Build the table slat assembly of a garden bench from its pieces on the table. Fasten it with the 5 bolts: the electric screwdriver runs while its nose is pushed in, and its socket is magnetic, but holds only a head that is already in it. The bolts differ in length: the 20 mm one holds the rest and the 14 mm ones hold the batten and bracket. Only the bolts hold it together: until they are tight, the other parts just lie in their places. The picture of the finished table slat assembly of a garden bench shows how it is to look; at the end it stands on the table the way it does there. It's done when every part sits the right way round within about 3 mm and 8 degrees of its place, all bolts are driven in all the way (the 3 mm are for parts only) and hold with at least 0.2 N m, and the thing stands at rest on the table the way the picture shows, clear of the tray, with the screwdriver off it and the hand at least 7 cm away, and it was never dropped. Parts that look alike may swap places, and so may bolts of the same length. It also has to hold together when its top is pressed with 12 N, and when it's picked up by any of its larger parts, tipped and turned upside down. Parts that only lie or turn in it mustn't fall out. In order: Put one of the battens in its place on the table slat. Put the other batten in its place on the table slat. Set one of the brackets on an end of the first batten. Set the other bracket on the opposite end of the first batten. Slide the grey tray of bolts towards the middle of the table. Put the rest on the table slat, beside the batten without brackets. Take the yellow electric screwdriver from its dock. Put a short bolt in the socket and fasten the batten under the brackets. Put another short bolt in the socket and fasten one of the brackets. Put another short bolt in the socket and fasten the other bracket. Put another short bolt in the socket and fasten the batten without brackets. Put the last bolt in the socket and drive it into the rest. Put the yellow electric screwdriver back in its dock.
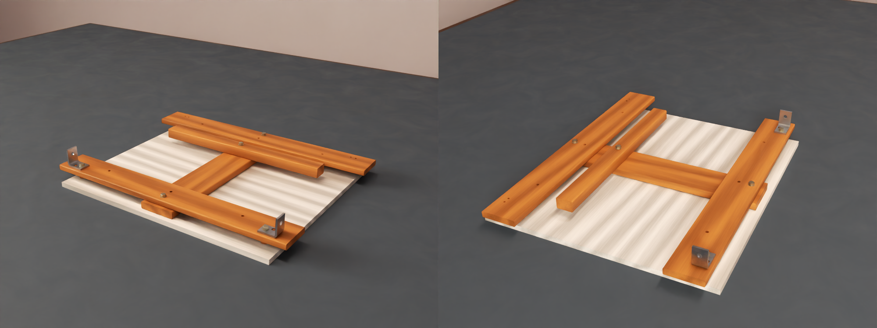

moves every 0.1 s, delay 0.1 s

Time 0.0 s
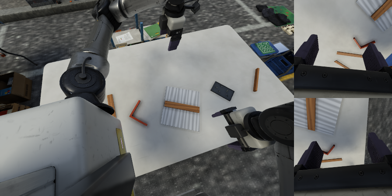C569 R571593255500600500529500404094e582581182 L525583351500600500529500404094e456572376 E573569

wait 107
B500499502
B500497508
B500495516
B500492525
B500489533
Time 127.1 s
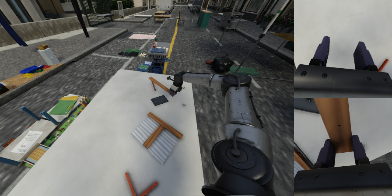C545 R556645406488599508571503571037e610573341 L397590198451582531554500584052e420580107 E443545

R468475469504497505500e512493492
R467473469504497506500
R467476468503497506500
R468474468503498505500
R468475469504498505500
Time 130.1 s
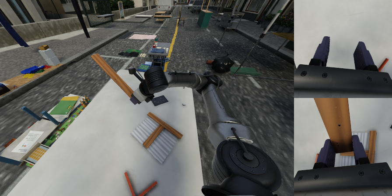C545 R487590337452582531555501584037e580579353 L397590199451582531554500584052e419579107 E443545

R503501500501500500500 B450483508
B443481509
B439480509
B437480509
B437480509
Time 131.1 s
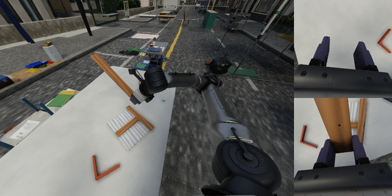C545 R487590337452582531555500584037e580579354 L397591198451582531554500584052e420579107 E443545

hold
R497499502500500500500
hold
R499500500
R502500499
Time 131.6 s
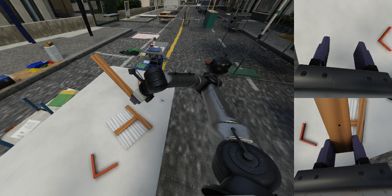C545 R487590337452582531555500584037e580579353 L397590198451582531554500584052e421579107 E443545

hold
hold
hold
hold
hold
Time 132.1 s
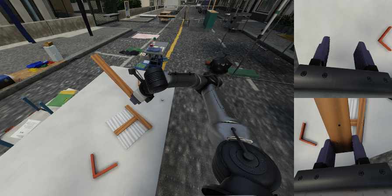C545 R487590337452582531555500584037e580579353 L397591198451582531554500584052e420579107 E443545

hold
R500502500 L500502500
R500507500e500508500 L500508500e500508500
R500515500e500516500 L500515500e500516500
R500522500e499523500 L500522500e500523501
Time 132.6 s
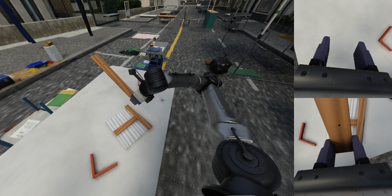C545 R487590337452582531555500584037e580579353 L397591198451582531554500584052e420579107 E443545

R500527500e500527500 L500526500e500527500
R500531500e500532500 L500531500e500532500
R500533500e499534501 L500533500e499534500
R500533500e499534501 L500534500e499534500
R500531500e499531501 L500531500e499532500
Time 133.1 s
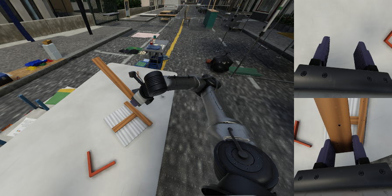C545 R487595337452582531555500584037e580583353 L397595199451582531554500584052e421583107 E443545

R500527500e500527501 L500527500e498528500
R500522500e499522502 L500522500e498522500
R500514500e499515502 L500515500e498515500
R500507500 L500508500
hold
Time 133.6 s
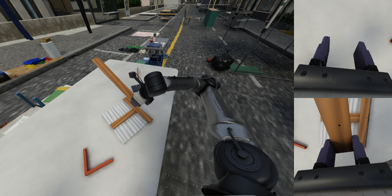C545 R487593337452582531555500584037e580582353 L397594199451582531554500584052e420582107 E443545

hold
hold
hold
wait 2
R501500501 L499500500
R504501503
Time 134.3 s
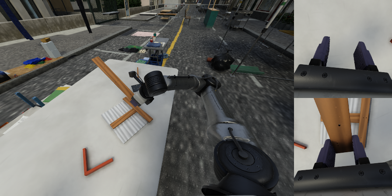C545 R487593337452582531555500584037e580582353 L397594199451582531554500584052e420582107 E443545

R508502506499501499500
R516504512497502499500 L501500500
R523505519496503498500
R531508525495504497500
R536510529495505497500
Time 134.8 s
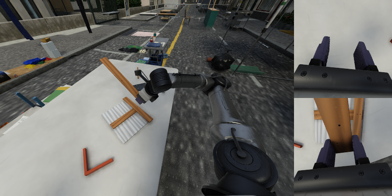C545 R496596344456585528558503582037e594578349 L397594198451582531554500584052e421582107 E443545

R538510531495506497500
R538510531494506497500
R538510530494505496500
R537510530495505496500
R538510530495506496500
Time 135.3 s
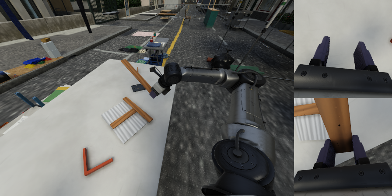C545 R514601358463590523565507576037e611568340 L397594199451582531554500584052e421582107 E443545

R538510531495506497500e520487483
R538510531495506497500
R537510531495505496500
R537511531495506495500
R537509531495506496500
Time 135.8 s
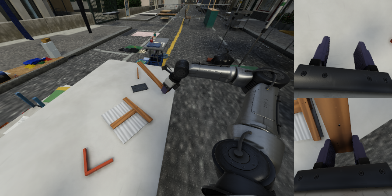C545 R534607374471594518573510568037e620562332 L397595198451582531554500584052e421583107 E443545

R538509531495506496500
R538509530496506496500
R537509530496506495500
R537510530496506495500
R537510530496506495500
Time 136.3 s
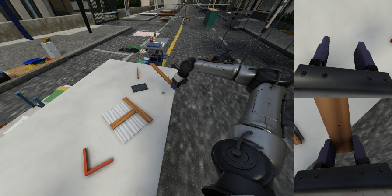C545 R553612390480597512580509559037e622559330 L397595198451582531554500584052e421583107 E443545

R538509530496506496500
R538510530496506495500
R537510531497506495500e491511509
R536509531497506495500
R537508530497506495500
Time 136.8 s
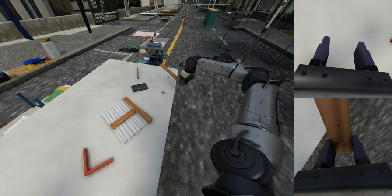C545 R573616406489599506587507549037e619560333 L397594198451582531554500584052e421582107 E443545

R537508530497506495500
R536510529497506495500
R532509526497505495500
R527507522498504496500
R519505516499503497500
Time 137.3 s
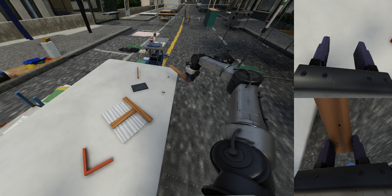C545 R592621421498600499592502540037e609570342 L397594199451582531554500584052e420582107 E443545

R511503510500502498500
R505501505
R501500502500500499500
hold
hold
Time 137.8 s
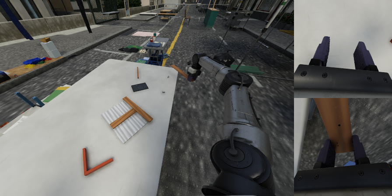C545 R595621424500600499592500538037e605573343 L397594199451582531554500584052e420582107 E443545

hold
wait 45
R500501500
R500505500
R500511501
R500519501
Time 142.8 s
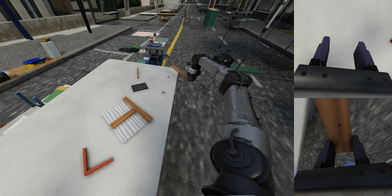C545 R595623424500600499592501538037e605573344 L397594199451582531554500584052e420582107 E443545

R500527501
R499534501
R499537501
R499535501501500500500
R500531501
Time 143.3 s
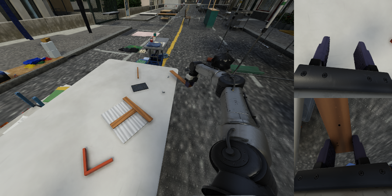C545 R595639425500600499592501538037e603577345 L397594199451582531554500584052e420582107 E443545

R501523500
R500517500
R500510500500499500500
R499506499
R500503498500498500500
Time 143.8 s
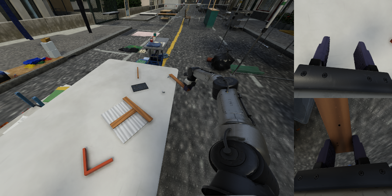C545 R595649424500600499592500539037e600582346 L397594199451582531554500584052e420582107 E443545

R500501497500497500500
R500500497500496500500
R500500497500496500500
R499500497500496500500
R500500497500497500500
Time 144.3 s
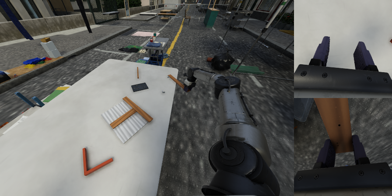C545 R595649423500600499590500544037e602580345 L397594199451582531554500584052e420582107 E443545

R500499497500497500500
R500499497500496500500
R500499497500496500500
R499500497500497500500
R499500497500496500500
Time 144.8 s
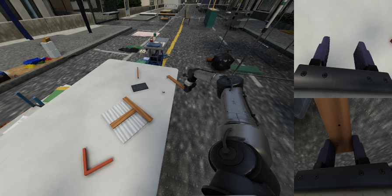C545 R595649422500600499587500550037e603578345 L397594199451582531554500584052e420582107 E443545

R499500496500495500500
R500500496500494500500
R500500495500493500500
R500500495500491500500
R500499495500491500500
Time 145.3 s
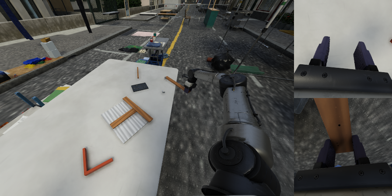C545 R595649419501600500580500560037e606575343 L397594199451582531554500584052e420582107 E443545

R499499495499491500500
R499499495500492500500
R498500496500491500500
R498500497500491500500
R497500497500491500500
